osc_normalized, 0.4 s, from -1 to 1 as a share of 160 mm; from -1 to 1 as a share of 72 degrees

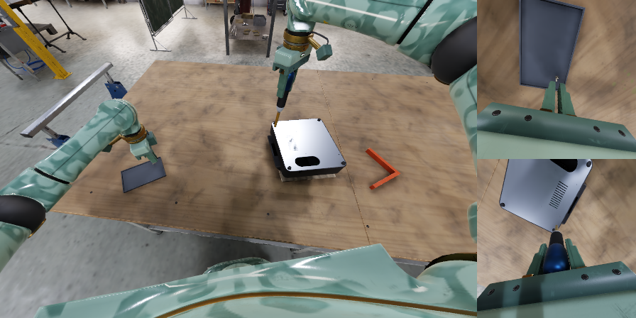R 599 -224 237, -1 -1 -100, -61 79 0, 35. L 551 256 34, 0 0 -100, 96 28 0, 7. Base. Head -9 56. Camera 165 -10 530, 56 -9 -83, -15 -99 0

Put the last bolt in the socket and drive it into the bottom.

[0.000, 0.000, 0.000, 0.000, 0.000, 0.000, 1.00, 0.002, -0.002, -0.065, 0.000, 0.000, 0.000, 0.85, 0.000, 0.000, 0.000, 0.000, 0.000]
